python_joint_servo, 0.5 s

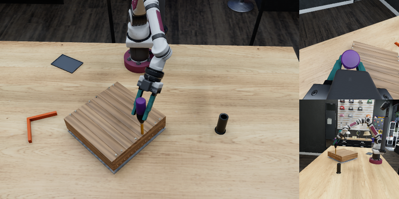R joints -16 30 90 -56 47 63, 547 44 228, 53 -31 -79, -49 -87 1, 36. Camera 1241 123 1080, -67 -4 -74, -5 100 -1
arm.servo_j([-0.276, 0.528, 1.570, -0.970, 0.817, 1.093])
arm.gripper.move(0.036)

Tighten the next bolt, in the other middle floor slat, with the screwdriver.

arm.servo_j([-0.277, 0.517, 1.565, -0.961, 0.831, 1.074])
arm.gripper.move(0.001)
